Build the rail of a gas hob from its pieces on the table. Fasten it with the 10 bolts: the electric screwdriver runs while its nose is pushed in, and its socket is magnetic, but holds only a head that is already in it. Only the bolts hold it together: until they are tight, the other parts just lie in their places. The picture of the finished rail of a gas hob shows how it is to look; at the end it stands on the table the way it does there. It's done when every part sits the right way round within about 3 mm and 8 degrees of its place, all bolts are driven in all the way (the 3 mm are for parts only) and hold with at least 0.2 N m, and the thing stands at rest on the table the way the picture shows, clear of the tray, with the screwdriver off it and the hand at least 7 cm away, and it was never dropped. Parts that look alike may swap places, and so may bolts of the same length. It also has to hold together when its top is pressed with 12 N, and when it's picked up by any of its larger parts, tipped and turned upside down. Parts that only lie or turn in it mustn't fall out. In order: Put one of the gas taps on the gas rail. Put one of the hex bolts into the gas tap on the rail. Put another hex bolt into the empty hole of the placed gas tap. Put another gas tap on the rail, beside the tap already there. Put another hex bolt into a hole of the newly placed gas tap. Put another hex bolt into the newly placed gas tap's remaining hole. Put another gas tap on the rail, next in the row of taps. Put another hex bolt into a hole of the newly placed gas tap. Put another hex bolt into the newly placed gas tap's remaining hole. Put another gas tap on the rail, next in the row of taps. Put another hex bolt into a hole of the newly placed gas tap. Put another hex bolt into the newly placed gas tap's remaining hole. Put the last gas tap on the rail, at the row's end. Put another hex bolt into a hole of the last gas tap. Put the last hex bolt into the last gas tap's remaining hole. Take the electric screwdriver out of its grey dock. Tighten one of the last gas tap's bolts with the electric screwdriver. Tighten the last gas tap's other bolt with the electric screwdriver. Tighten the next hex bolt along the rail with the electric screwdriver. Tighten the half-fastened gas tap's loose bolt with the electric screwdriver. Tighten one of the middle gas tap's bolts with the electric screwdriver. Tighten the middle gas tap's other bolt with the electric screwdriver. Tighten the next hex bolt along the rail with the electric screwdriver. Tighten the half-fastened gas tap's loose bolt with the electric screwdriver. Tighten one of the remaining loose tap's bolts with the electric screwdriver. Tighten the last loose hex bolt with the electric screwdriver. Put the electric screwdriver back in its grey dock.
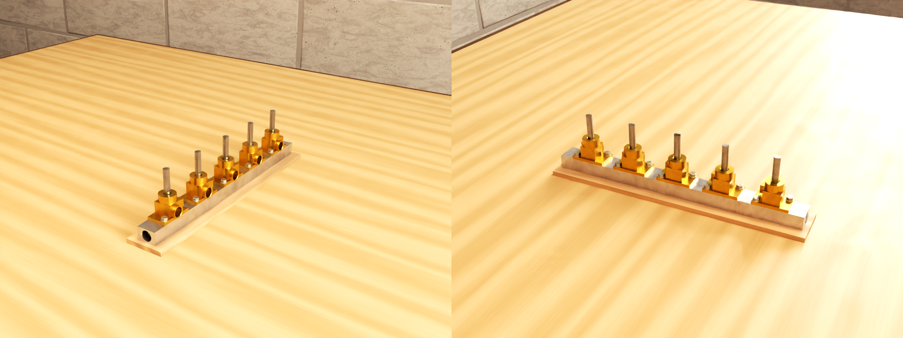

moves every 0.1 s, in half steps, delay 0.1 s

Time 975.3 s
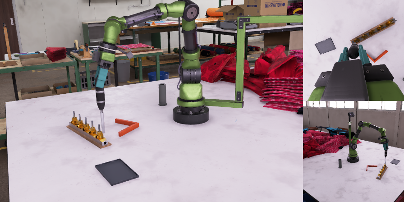C517 R449574558469594489467500594033e537509594

R500506500
R498504500
R498506502
R500504502
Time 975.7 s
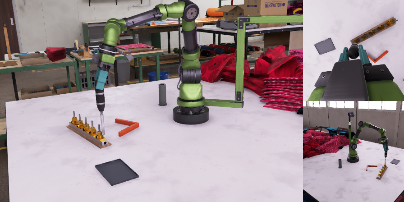C517 R448576558469594489467500594033e537509593

R500504502
R500502500
R500502500
R500502500
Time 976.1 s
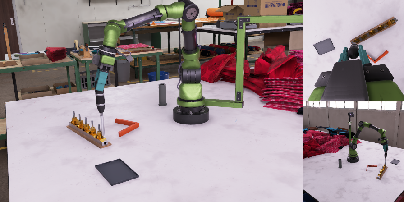C517 R448577559469594489467500594033e537509593

R500502500
R500504500
R500506500
R502510500
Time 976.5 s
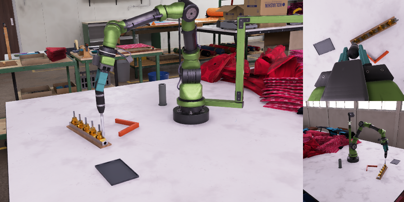C517 R448578559469595489467500594033e537509593

R502512500
R500512500
R500514500
hold
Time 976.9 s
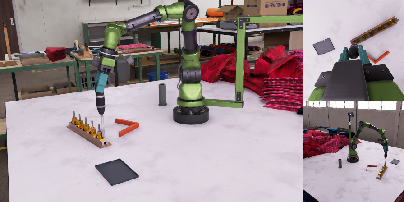C517 R448579558469595489467500594033e537509593

R500508500
R500508500
R500510500
R502510500
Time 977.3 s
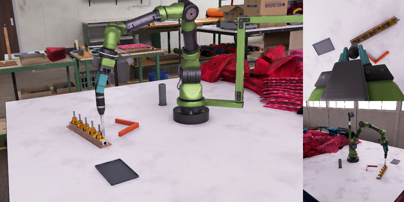C517 R448579558469595489467500594033e537509593

hold
hold
R500510500
hold
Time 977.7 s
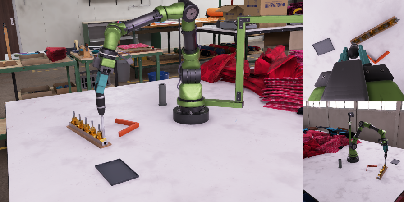C517 R448579558469594489467500594033e537509593

R500510500
hold
R500510502
hold
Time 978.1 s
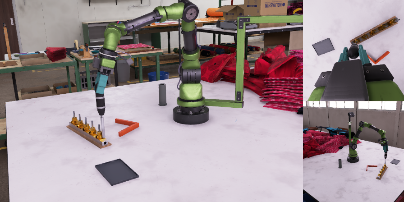C517 R448580558469595489467500594033e537509593

hold
R500510500
R500512500
hold
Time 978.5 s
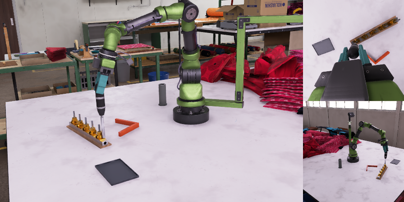C517 R448580558469595489467500594033e536509593

hold
R502512500
hold
hold
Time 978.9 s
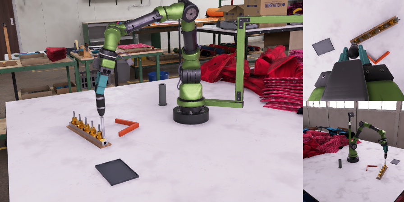C517 R448580558469594489467500594033e537509593

R500512500
hold
hold
hold
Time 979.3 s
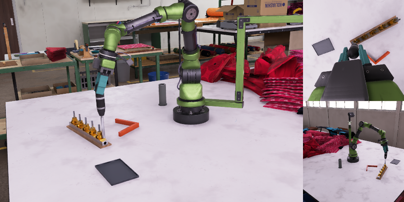C517 R448580558469594489467500594033e537509592

hold
hold
hold
hold
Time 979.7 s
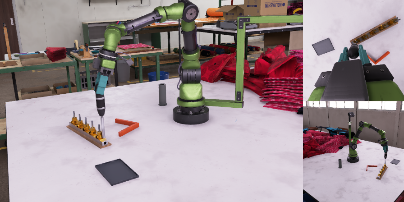C517 R448580558469594489467500594033e537509592

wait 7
R500504500
R500496502
R500492502
R500492500
R500492500
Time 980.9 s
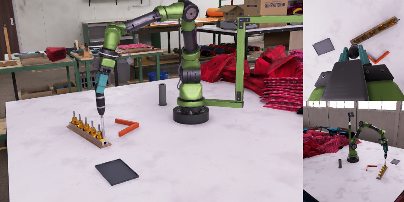C517 R448579559469594489467500594033e537509593

R500490500
R500488500
R498488500
R500490500
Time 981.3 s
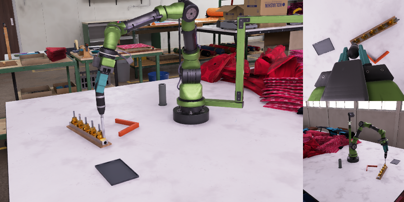C517 R448578559469595490467500594033e537509593

hold
hold
hold
hold
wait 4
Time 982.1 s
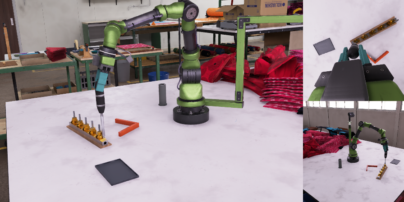C517 R448578559469594489467500594033e537509593

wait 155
R500490500
R500480500
R500460500e506498503
R502442500
R497424506500502500500
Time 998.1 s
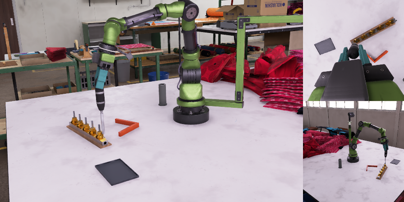C517 R448572559469595489467500594033e538508594

R489410513500506500500
R472422536500516500500
R456452564500526500500
R448476585500534500500
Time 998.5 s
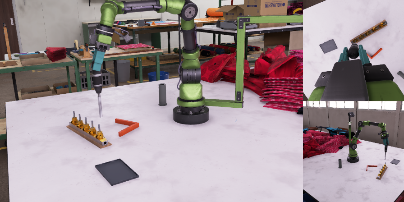C517 R444556564469595492475500597033e534508595

R449486590500536500500
R455488592500538500500
R463490597500538500500
R468490599500536500500
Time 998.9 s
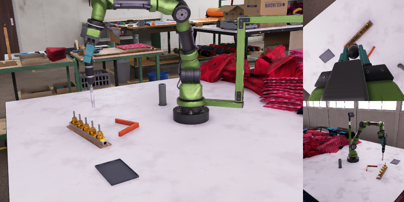C517 R434553584468595501502500600033e528510595

R472488602500536500500
R478488604500538500500e470508499
R484490605502538500500
R494490606502536500500
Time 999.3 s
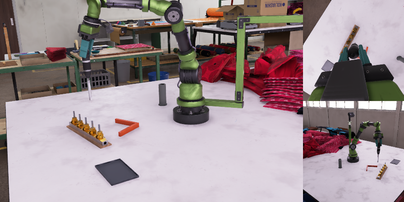C517 R429551606470595509529500596033e521511595

R502490609500536500500
R512492608500538500500
R518492606500538500500
R524492605500538500500
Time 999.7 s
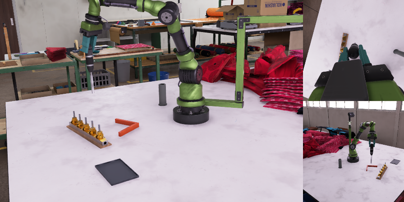C517 R430549629474595517554500584033e518511599

R532492606500538500500e487500513
R541492600500538500500
R547494595502538500500
R554496590502538500500
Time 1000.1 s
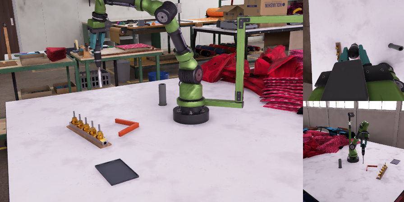C517 R438548651479595523575500566033e516510602

R560496584500538498500
R567496579500538498500
R571498573500538500500e508496505
R578500566502538500500
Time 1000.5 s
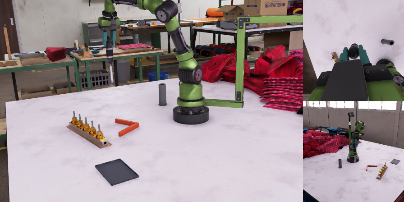C517 R451548668487595528591500542033e518509605

R581500558500538500500
R586500550500538500500
R588502545500538500500
R591504537502538498500
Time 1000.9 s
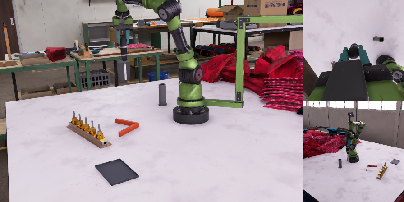C517 R469548681495595531599500515033e520509604

R592502529502538498500
R592502521500538500500
R593504513500538500500
R592506505502538498500
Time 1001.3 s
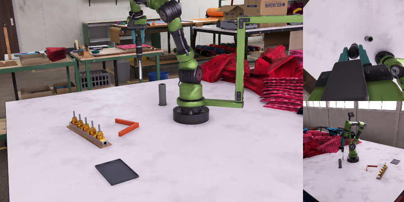C517 R489549686504595531599500487033e520510599

R591506499502538498500
R581506494500534500500
R567504490500528500500
R545506492500520498500
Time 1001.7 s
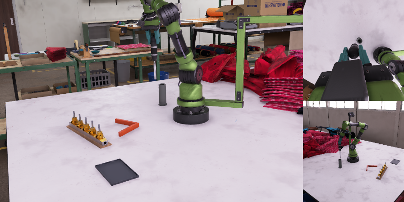C517 R507551686512595530592500462033e517513594

R524514496500510498500
R510512499500504500500
R502504498
hold
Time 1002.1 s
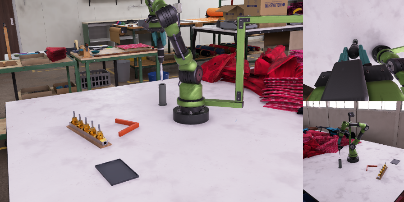C517 R512553685515595529589500455033e516514593

hold
hold
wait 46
R500504500
R500516502
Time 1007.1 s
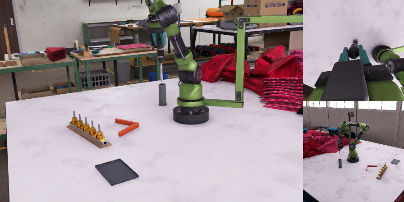C517 R512554685515595529589500455033e516514593

R500530502
R502542500
R500550498
R500552498
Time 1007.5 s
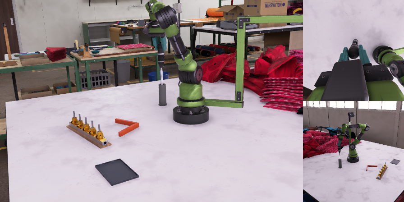C517 R512562685515595529589500455033e515515592

R500552500
R500552500
R500550500
R500548500
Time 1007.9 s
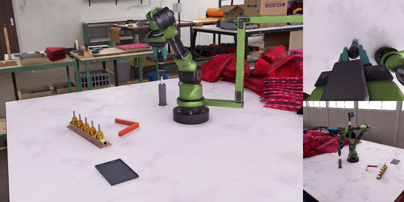C517 R512574685515595529589500455033e513516591

R500542500
R500530500
R500520500
R500516498
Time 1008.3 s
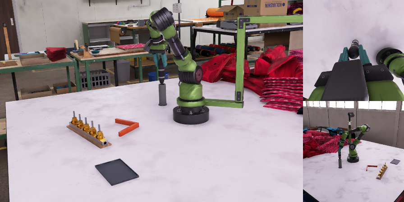C517 R512581685515595529589500455033e512517592

R500516498
R500514500
R502510500
hold
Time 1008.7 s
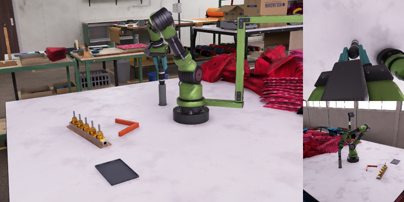C517 R512585685515595529589500455033e511517592

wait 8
R500502500500500500531
hold
hold
hold
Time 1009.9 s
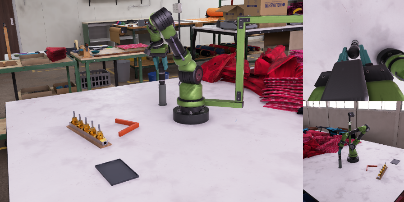C517 R512585685515595529589500455051e511517592

R500500500
hold
R498494498
R495484491
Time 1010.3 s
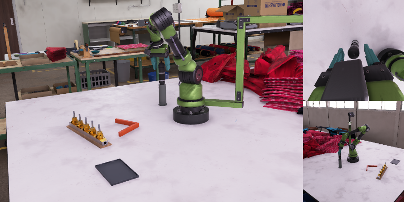C517 R512585685515595529589500455064e512517592

R491468485
R488452477
R485444472
R483442468
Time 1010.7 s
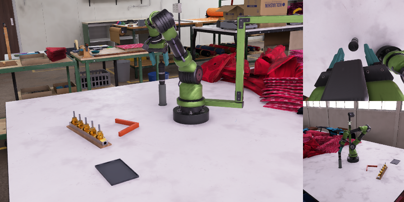C517 R510575680515595529589500455064e513519587

R485448472
R490460481
R497476490
hold
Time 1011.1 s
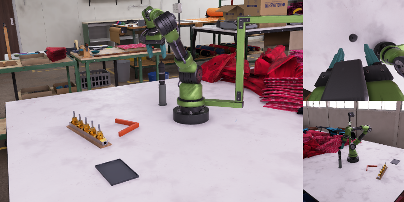C517 R507566676515595529589500455064e515520583

hold
hold
hold
hold
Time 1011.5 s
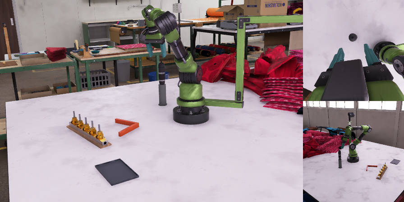C517 R507566676515595529589500455064e515520584

hold
hold
hold
hold
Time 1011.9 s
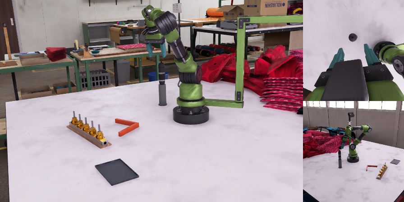C517 R508566676515595529589500455064e515520584

done
